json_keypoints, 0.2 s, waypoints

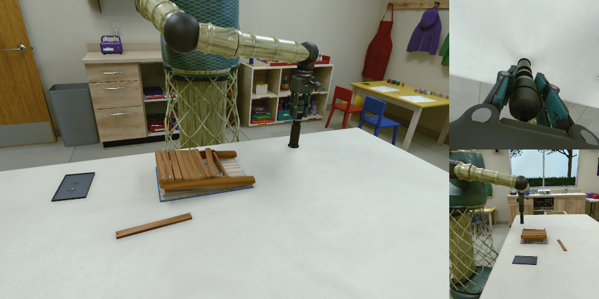R 408 399 157, 0 0 -100, 20 -98 0, 35. Base. Camera 1463 4 517, -89 8 -45, 8 100 2
{"arm": {"points": [407.6, 399.3, 277.0, 402.0, 426.3, 157.0, 413.3, 372.4, 157.0]}, "base": [0.0, 0.0, 0.000]}

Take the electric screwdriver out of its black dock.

{"arm": {"points": [407.4, 399.6, 281.8, 402.7, 421.6, 161.8, 411.9, 377.3, 161.8]}}
